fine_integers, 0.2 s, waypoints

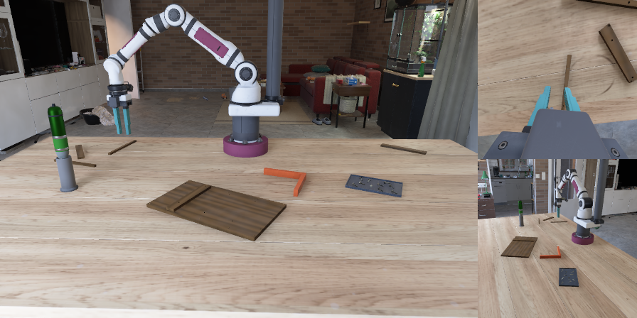R 2 -462 74, 1 3 -100, -26 -97 -3, 28. Camera 1231 17 410, -94 -3 -34, -3 100 0
208,-46152,7372,-30873,4072,-88,2756

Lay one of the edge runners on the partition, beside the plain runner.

-2223,-47435,5991,-31112,3964,33,2756
